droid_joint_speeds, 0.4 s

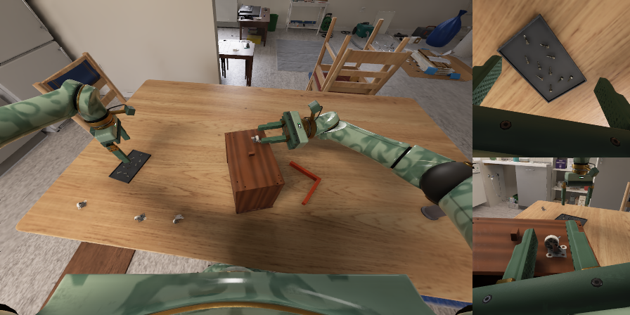R joints 66 41 -74 78 -40 77 -140, 500 -84 215, -17 99 -1, 95 16 27, 34. L joints 86 58 -89 80 -123 94 -74, 532 414 109, 0 0 -100, -93 -38 0, 108. Torso joints 299. Base. Head 0 54. Camera 155 0 565, 59 0 -81, 0 -100 0

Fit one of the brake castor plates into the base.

[0.52, 0.19, -0.29, 0.37, -0.45, -0.34, 0.90, 0.65, 0.00, 0.00, 0.00, 0.00, 0.00, 0.00, 0.00, 0.02, 0.000, 0.000, 0.000, 0.000, 0.00, 0.00]
